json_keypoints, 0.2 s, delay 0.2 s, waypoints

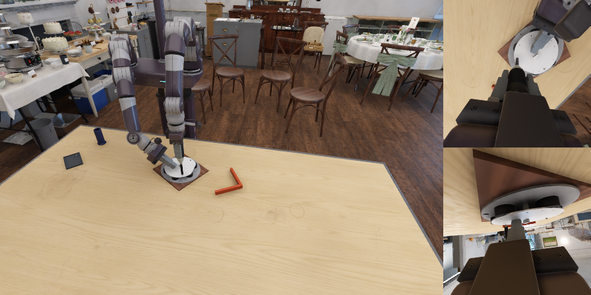R 456 207 44, 2 79 -62, -100 2 -1, 0. L 494 263 166, 0 0 -100, -99 -16 0, 37. Base. Camera 1240 593 782, -79 -15 -59, -20 98 2
{"right": {"points": [453.3, 112.6, 118.2, 465.8, 206.7, 44.1, 445.8, 207.1, 43.9]}, "left": {"points": [493.9, 263.4, 285.7, 466.0, 258.7, 165.6, 522.4, 268.0, 165.7]}, "base": [0.0, 0.0, 0.000]}

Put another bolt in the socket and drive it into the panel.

{"right": {"points": [452.4, 113.3, 117.5, 465.1, 206.3, 42.0, 444.7, 206.8, 42.0]}, "left": {"points": [494.0, 263.5, 282.5, 470.7, 259.7, 162.5, 517.8, 267.4, 162.6]}, "base": [0.0, -0.3, 0.000]}
